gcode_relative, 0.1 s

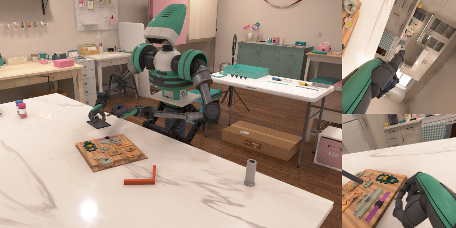R 490 -107 77, 14 76 -64, 99 -10 9, 0, tips 18 39 106, 19 51 108, 7 44 65, -10 42 58, -21 41 53. L 545 98 269, 51 -43 74, -84 -10 53, 0, tips 66 -95 79, 21 -40 77, 5 -39 77, -11 -36 74, -29 -45 75. Base. Camera 1405 1267 713, -70 -63 -34, -68 74 2

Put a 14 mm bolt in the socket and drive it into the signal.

T2 G91 G1 X-8.2 Y-14.0 Z-0.3 A2.6 B-3.5 C-0.1 S0.0
